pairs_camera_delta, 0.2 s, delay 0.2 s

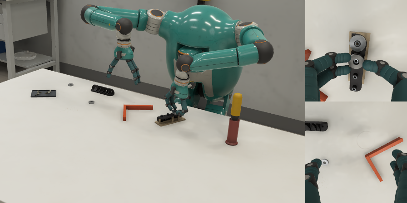R -133 -107 1925, -5 92 38, 90 21 -38, 126, tips 0 -75 146, 12 74 147, -12 74 147. L 94 44 1813, -15 82 56, 56 53 -64, 19, tips 0 19 130, 12 -16 131, -12 -17 130. Base. Camera 772, 5 -92 -38

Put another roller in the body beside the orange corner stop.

R: position x=+0 y=+0 z=+0 rotation rx=-0.1 ry=+0.0 rz=+0.0 | L: position x=-1 y=+0 z=+1 rotation rx=-10.0 ry=+2.2 rz=-6.6 grip=-1 thumb thumb_x=+0 thumb_y=-1 thumb_z=+0 index index_x=+0 index_y=+0 index_z=-1 middle middle_x=+0 middle_y=+1 middle_z=+1
